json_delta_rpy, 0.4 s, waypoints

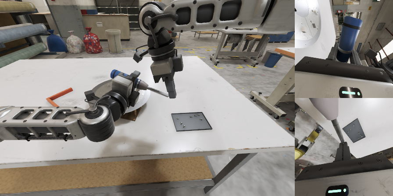R 421 -108 176, -12 -30 -95, 93 -38 0, 1. L 491 10 194, 93 -37 -1, -8 -23 97, 34. Base. Head -4 38. Camera 126 -6 395, 78 -6 -62, -7 -100 0

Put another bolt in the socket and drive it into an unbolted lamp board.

{"right": {"position": {"x": -0.1, "y": 0.4, "z": 0.2}, "rotation": {"roll": 0.1, "pitch": 0.0, "yaw": 0.0}, "grip": 0.00}, "left": {"position": {"x": -0.5, "y": -0.6, "z": 0.6}, "rotation": {"roll": -0.2, "pitch": 0.0, "yaw": 0.0}, "grip": 0.00}}
